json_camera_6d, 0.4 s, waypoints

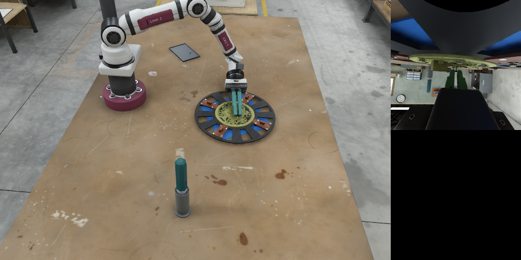R 159 -65 1181, 1 92 -39, 100 -1 0, 6. Camera 1563, 0 -72 -69
{"arm": {"position": [0.159, -0.065, 1.181], "rotation": [0.005, 0.394, 0.919, 1.000, -0.010, -0.001], "gripper": 0.006}}

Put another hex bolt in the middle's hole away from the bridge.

{"arm": {"position": [0.158, -0.061, 1.185], "rotation": [0.005, 0.394, 0.919, 1.000, -0.011, -0.001], "gripper": 0.000}}
